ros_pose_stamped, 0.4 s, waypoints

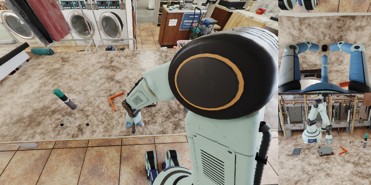R 289 229 12, -1 0 -100, 50 87 0, 32, tips 0 -24 132, 20 11 132, -21 12 132. Base. Camera 57 207 639, 62 -3 -78, -4 -100 0
pose: {position: {x: 0.2886, y: 0.2293, z: 0.0125}, orientation: {x: -0.260, y: -0.966, z: 0.001, w: 0.003}}
gripper: {position: 0.0316}
thumb: {thumb_x: 0.0000, thumb_y: -0.0242, thumb_z: 0.1324}
index: {index_x: 0.0202, index_y: 0.0114, index_z: 0.1323}
middle: {middle_x: -0.0207, middle_y: 0.0121, middle_z: 0.1323}
base: {forward: 0.0000, left: 0.0000, turn_left: 0.000}

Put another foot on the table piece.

pose: {position: {x: 0.2879, y: 0.2287, z: -0.0016}, orientation: {x: -0.260, y: -0.966, z: 0.001, w: 0.003}}
gripper: {position: 0.0317}
thumb: {thumb_x: 0.0000, thumb_y: -0.0242, thumb_z: 0.1323}
index: {index_x: 0.0208, index_y: 0.0112, index_z: 0.1325}
middle: {middle_x: -0.0200, middle_y: 0.0113, middle_z: 0.1323}
